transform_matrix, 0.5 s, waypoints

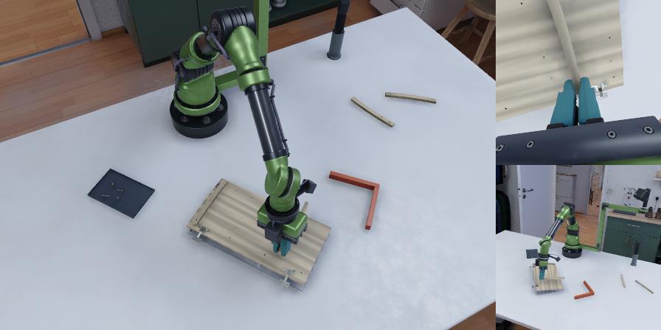R 509 -7 74, 16 -2 -99, 85 52 12, 9. Camera 854 -260 967, -53 26 -81, 45 90 0
matrix: -0.511 0.846 0.156 0.509 0.854 0.520 -0.022 -0.007 -0.100 0.122 -0.988 0.074; gripper: 0.009

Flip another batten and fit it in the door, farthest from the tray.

matrix: -0.528 0.689 0.496 0.491 0.849 0.439 0.293 -0.065 -0.016 0.576 -0.817 0.083; gripper: 0.000
